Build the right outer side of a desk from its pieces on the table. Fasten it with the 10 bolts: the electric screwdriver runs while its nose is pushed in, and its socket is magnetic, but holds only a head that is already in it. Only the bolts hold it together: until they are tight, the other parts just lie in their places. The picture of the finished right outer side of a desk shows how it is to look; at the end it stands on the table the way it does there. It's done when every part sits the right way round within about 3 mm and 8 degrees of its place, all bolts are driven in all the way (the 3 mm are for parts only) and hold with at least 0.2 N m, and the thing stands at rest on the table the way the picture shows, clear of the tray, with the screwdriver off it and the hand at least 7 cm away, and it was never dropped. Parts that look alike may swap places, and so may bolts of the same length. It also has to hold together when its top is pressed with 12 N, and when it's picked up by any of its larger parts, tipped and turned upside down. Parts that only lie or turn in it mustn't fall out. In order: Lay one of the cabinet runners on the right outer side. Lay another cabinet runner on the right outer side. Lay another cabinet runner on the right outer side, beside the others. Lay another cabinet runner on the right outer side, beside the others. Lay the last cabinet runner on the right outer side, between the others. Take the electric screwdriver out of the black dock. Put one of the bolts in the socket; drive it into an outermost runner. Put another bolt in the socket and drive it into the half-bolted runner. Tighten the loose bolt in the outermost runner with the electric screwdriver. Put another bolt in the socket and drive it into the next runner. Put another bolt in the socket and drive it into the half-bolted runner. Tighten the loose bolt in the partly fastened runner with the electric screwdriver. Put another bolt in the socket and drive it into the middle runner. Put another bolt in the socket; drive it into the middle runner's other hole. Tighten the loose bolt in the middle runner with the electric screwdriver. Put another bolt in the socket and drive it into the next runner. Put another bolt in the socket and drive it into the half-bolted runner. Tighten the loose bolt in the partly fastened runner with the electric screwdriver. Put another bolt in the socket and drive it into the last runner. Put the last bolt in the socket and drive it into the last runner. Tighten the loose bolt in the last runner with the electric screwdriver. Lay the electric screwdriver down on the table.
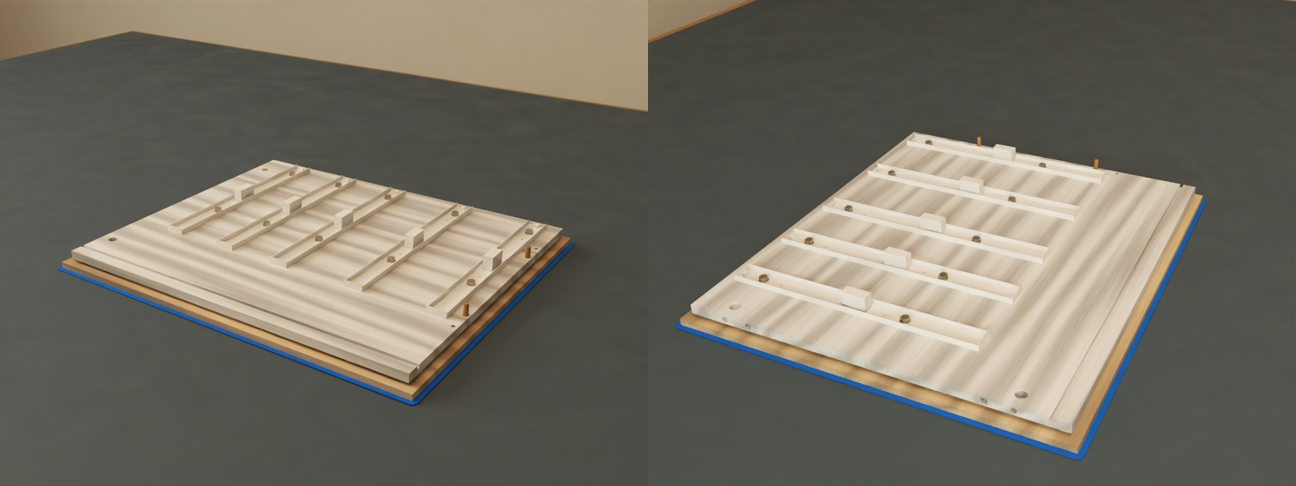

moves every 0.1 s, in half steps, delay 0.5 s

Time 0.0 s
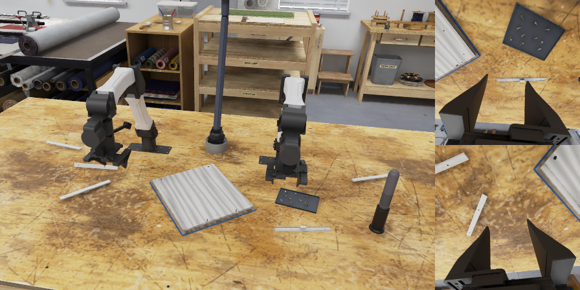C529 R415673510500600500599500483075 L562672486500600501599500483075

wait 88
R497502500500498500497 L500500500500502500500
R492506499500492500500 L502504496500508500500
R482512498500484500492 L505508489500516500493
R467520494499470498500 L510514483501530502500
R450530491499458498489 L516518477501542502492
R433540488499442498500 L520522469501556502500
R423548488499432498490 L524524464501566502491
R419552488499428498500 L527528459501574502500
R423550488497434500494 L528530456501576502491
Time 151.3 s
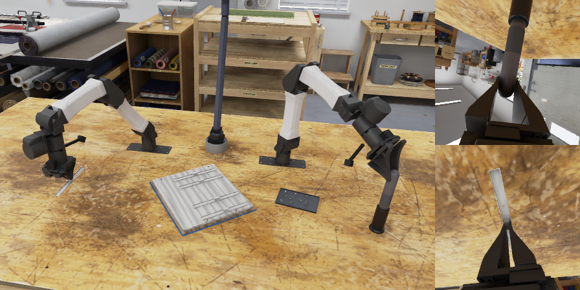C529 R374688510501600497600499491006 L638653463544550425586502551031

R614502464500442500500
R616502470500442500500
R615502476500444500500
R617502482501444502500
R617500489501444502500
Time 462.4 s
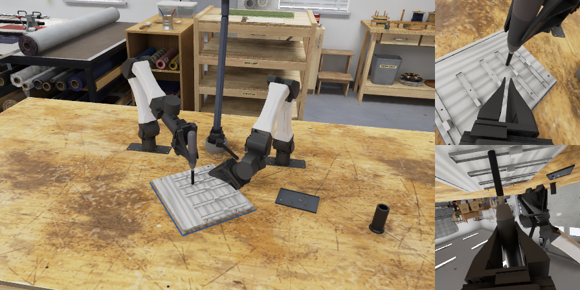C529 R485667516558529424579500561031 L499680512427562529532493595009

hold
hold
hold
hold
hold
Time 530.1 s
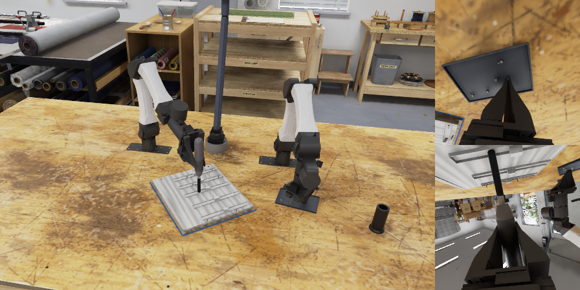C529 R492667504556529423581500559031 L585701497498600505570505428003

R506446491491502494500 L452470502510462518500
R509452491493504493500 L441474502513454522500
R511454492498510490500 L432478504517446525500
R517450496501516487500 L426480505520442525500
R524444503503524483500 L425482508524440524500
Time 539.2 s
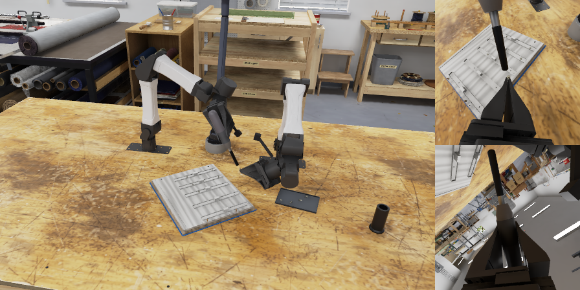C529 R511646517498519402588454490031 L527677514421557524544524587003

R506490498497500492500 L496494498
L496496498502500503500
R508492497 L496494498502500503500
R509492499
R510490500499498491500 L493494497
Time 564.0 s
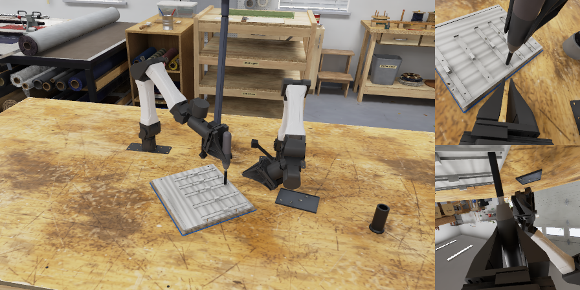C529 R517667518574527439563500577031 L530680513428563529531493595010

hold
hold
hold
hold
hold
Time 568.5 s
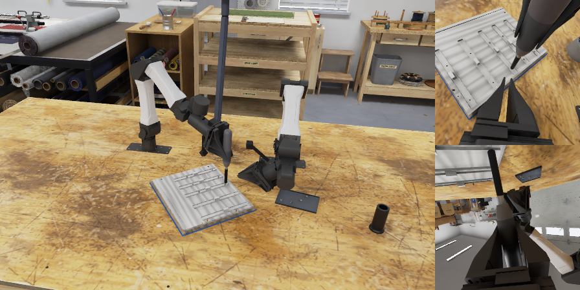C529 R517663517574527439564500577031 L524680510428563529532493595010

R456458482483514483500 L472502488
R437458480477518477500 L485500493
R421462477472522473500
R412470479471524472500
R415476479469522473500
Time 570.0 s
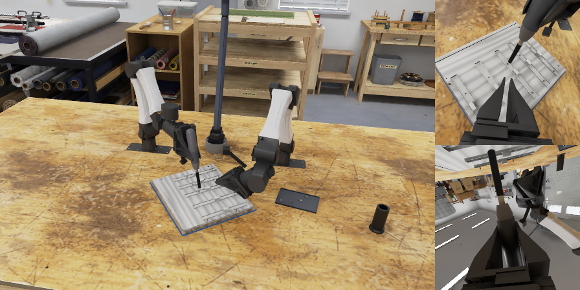C529 R487663512558500419581501558031 L505680500429564529532493594010

hold
hold
hold
hold
hold
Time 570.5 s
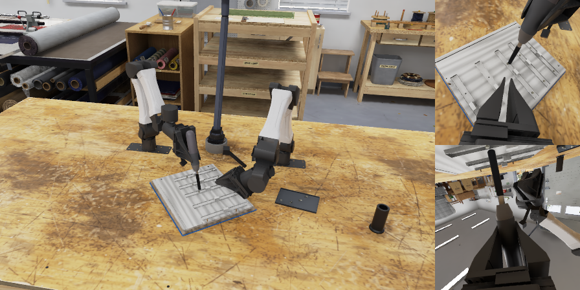C529 R487665512559500419581501559031 L505680500429564529532493594010

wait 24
R501466494
R498470494485500493500
R498476494
R499480496489500495500
R502480496491500494500
R503480498
R502482496492500496500
R501482494
R504480495
R504478492
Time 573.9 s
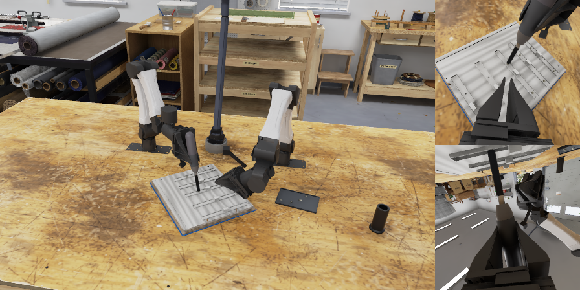C529 R486666511559500419581502559031 L505680500429564529532493594010

R512476482503500500500
R521474471514500510500
R527474462523500516500
R526478457525500519500
R520480466518500512500
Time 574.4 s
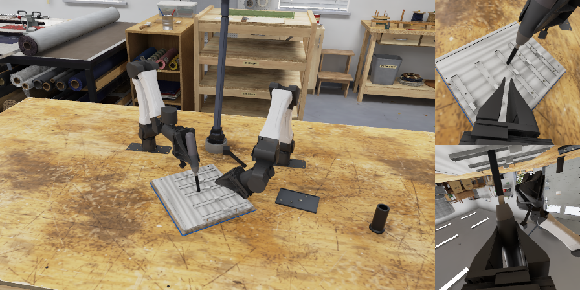C529 R487666511559500419581502559031 L505680500429564529532493594010

hold
hold
hold
hold
hold
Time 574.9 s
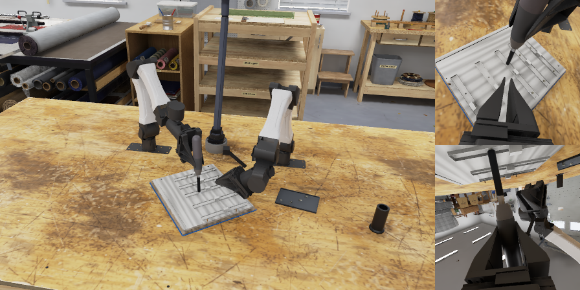C529 R491666505558524422580501560031 L505680500429564529532493594010

hold
hold
hold
hold
hold
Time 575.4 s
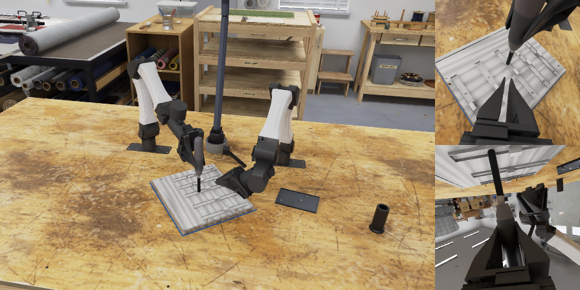C529 R491666504557527423580501560031 L505680500429564529532493594010

hold
hold
hold
hold
hold
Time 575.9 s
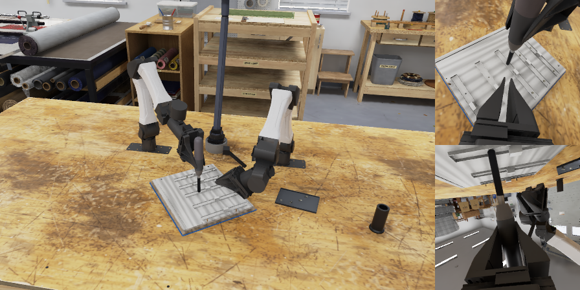C529 R491666504557527423580501560031 L505680500429564529532493594010

hold
hold
hold
hold
hold
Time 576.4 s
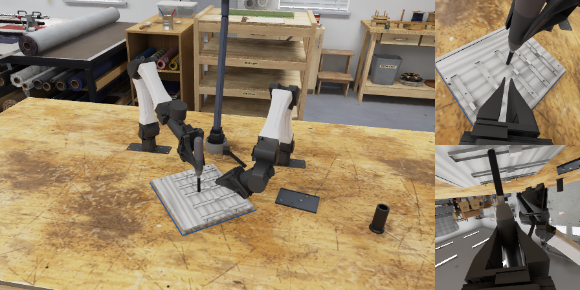C529 R491666504557527423580501560031 L505680500429564529532493594010

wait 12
R505484494495500496500 L502500499
R502500499503500500500 L512502496500498497500
R495518503509500506500 L526504492499496491500
R490540514517500510500 L543508485496492488500
R484562523522500514500 L560512478495488482500
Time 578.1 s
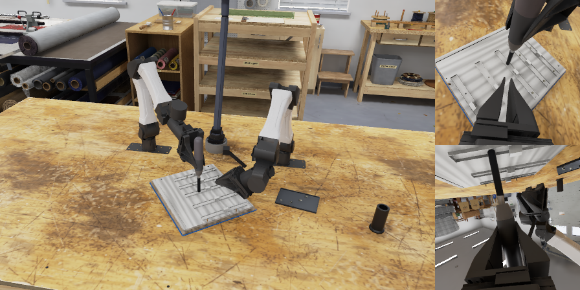C529 R491666504557527423580501560031 L505680500429564529532493594010

R477582533527500518500 L579514474494482477500
R474594540532500521500 L593516472495480472500
R474594540 L604516474495478469500
L610516479497476468500
L610516489497476468500
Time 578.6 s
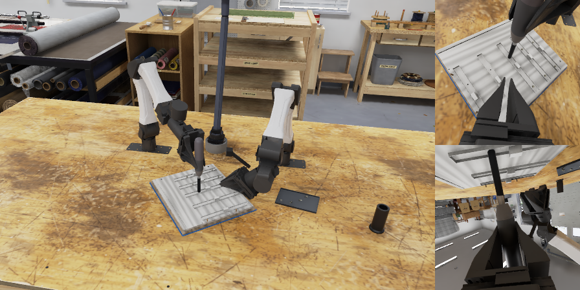C529 R491667504557529423580501560031 L511682498431568525528493596010

R473586538 L607518496499476467500
L606518502499476467500
L607516506502476467500
L604516513502476467500
L601516519504476468500
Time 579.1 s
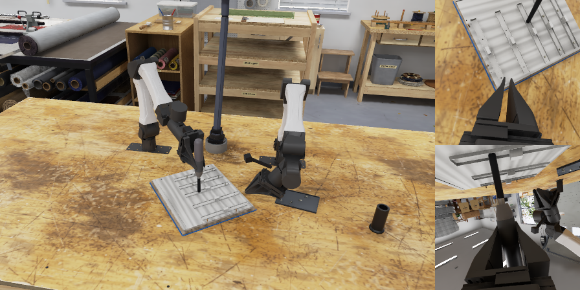C529 R491669505557529423580501560031 L533685491446583511509492599010

L598516525504476468500
L595516528504476468500
L586518533505476469500
L575518531506480474500
L559518525505484479500
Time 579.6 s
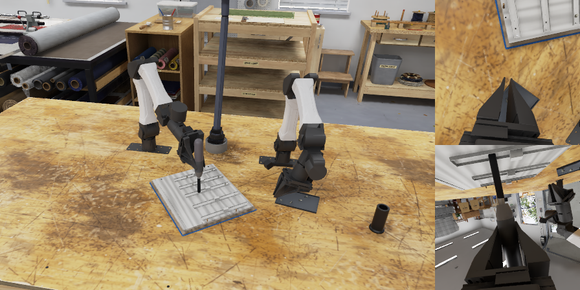C529 R491669505557529423580501560031 L558689492468595502487493599010

L544516518504488485500
L528514512502492489500
L515510507
L507506503500498497500
R477576533531502520500
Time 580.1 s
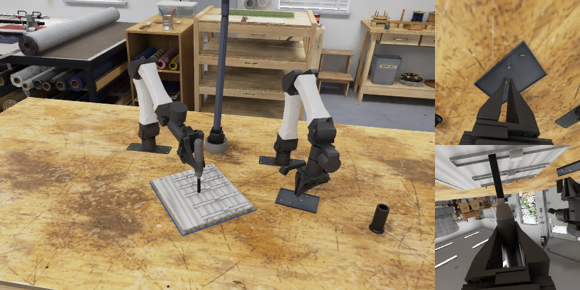C529 R491669505557529424580501560031 L578693499491600503468494595010

R483548521521502512500
R491522509512502506500
R498502501504502502500
R500490497499502498500
R500490497
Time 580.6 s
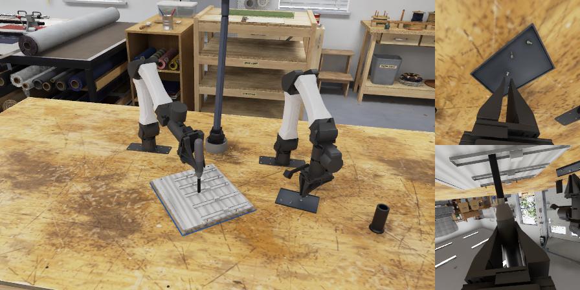C529 R492669505558529424580501561031 L583696501497600504463495593010

hold
hold
hold
hold
hold
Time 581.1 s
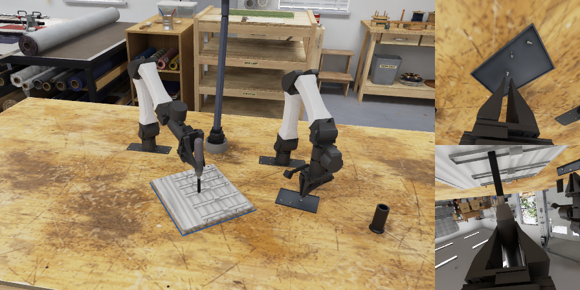C529 R492667504557528423580501560031 L583696501497600504463495593010

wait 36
R500494497
L502506499
L502514499
L501520502
L501522502
L503518500
L503514500
hold
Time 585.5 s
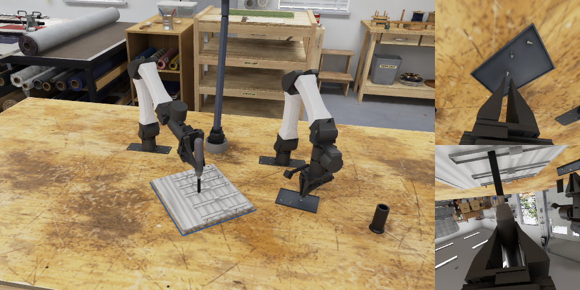C529 R492667504557528423580501560031 L583696501497600504463495593010

hold
hold
hold
hold
hold
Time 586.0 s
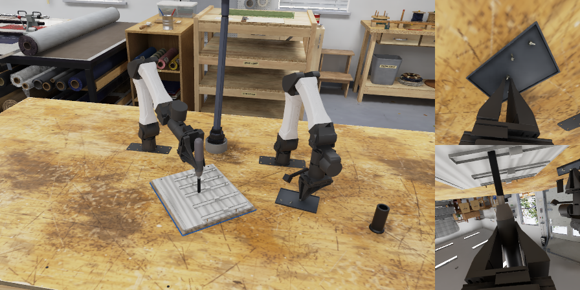C529 R492667504557528423580501560031 L583700501497600504463495593010

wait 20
L500502500502500499496
hold
hold
L503502500500498500497
hold
L501502502502500499504
R500500500500500500500 L500500500500500500500
hold
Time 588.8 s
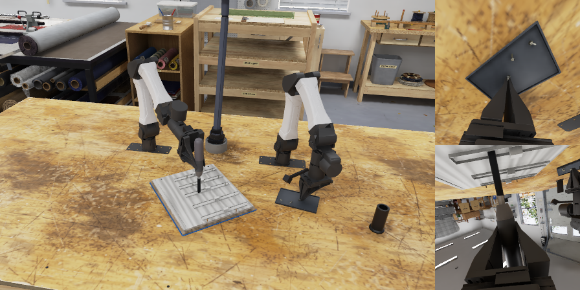C529 R492667504557528423580501560031 L583701501497600505464495593003

hold
hold
hold
hold
hold
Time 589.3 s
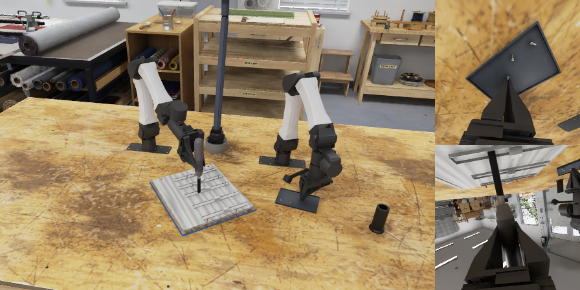C529 R492667504557528423580501560031 L583701501497600504463495593002

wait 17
R503484493496500498500
R505464487491500494500
R507452485490500492500
R506446488
R506444491
R506444491488500494500
R506446491490502492500 L500498500
R508450490493504493500 L500492500
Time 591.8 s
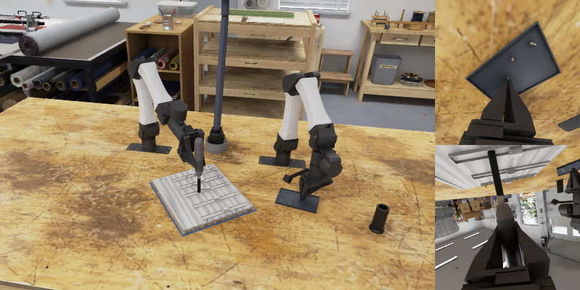C529 R492666504557528423580501560031 L583701501497600504463495593002

R506454488497508492500 L499486498498502501500
R508454487500512490500 L492480496498504504500
R509450481504520488500 L479476488499510508500
R510446476506528484500 L469472480499516516500
R509448472508536480500 L455472470496522522500
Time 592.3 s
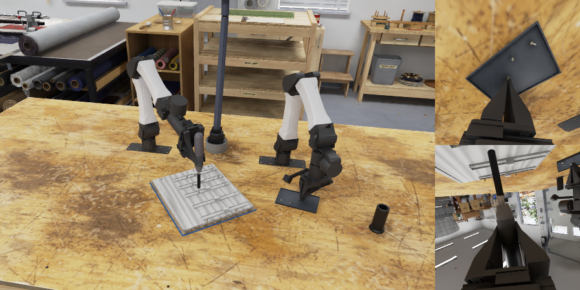C529 R492661504557528423580501560031 L583700501497600504463495593002

R508452470508542477500 L440472464493528529500
R508454470506546474500 L427476458492534535500
R508454470503546473500 L419480457492538537500
R505454469501548473500 L411482460491538540500
R505456469496548473500 L406482463491538540500
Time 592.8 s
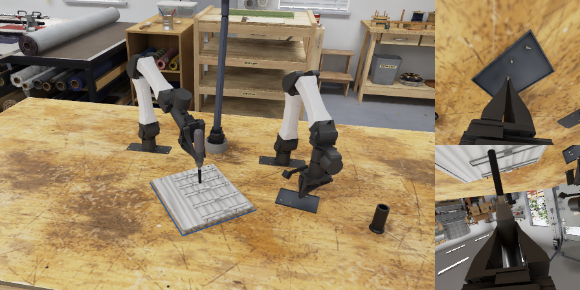C529 R492656502548534419587494549031 L580696499492600503469494595002

R505458469493548473500 L403482470491538540500
R505458469492548474500 L400482475491538540500
R503458469487546475500 L395480483490536541500
R503460469483546475500 L392478488490534541500
R505464472481544477500 L388476493491532540500
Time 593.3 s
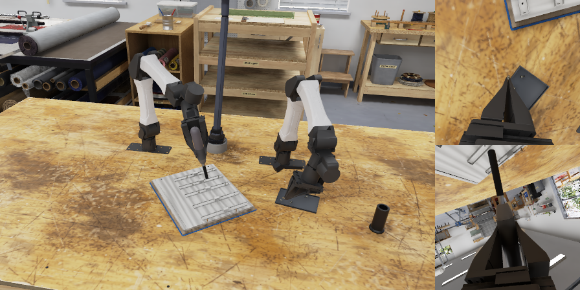C529 R492652498522540411596477514031 L563690490466594503497495600002

R504468475482538478500 L387476496491532540500
R507474478482532481500 L393474501492530537500
R506480481482526485500 L404476506493524532500
R507484485485518489500 L422478508496518525500
R506486488488512489500 L440480508497514519500
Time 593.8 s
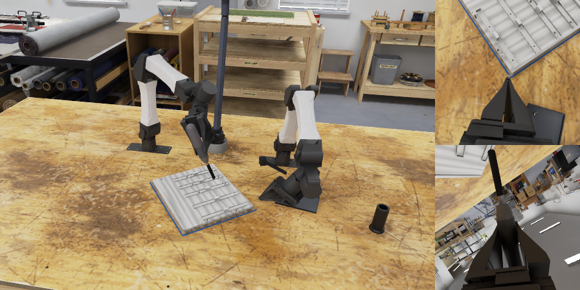C529 R492647493494537407591464480031 L539686484439579511526507596002

R505484489 L462482505499508513500
L478484503
L488490501
hold
hold
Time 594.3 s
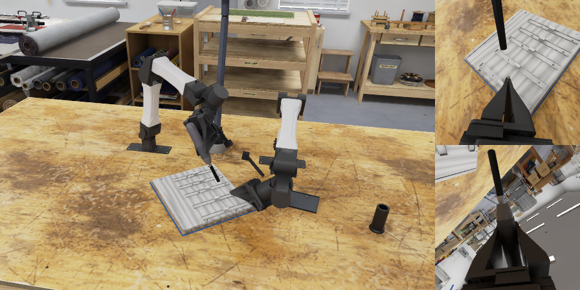C529 R493646490477531408581454464031 L516680485424561522542521588002

hold
hold
hold
hold
hold
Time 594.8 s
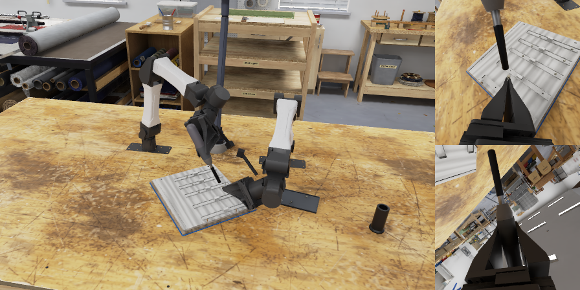C529 R493647489476531408580453463031 L511677486421557524544524587002

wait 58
L497496500499500498500
L494488502494500495500
L491482501491498491500
R504482492 L490482502
R504484492493502493500 L491486501
R504484492 L494490502
R505486494494502495500 L496490501501500502500
R505486494 L496492498
R505488494495500493500 L496492498502500503500
